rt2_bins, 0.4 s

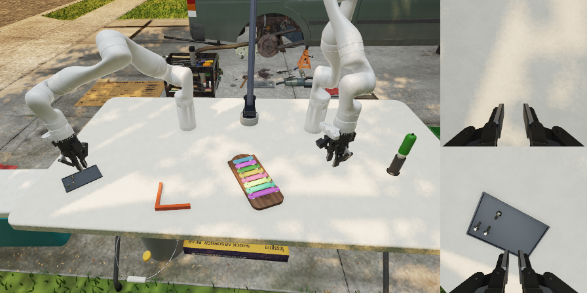R 468 -697 79, 3 11 -99, -94 35 0, 14. L 420 320 111, 0 -1 -100, -91 -41 0, 30. Camera 1209 -29 790, -78 -9 -62, -9 100 -3

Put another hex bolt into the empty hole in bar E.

0 128 85 114 131 126 50 213 128 128 128 128 128 128 166
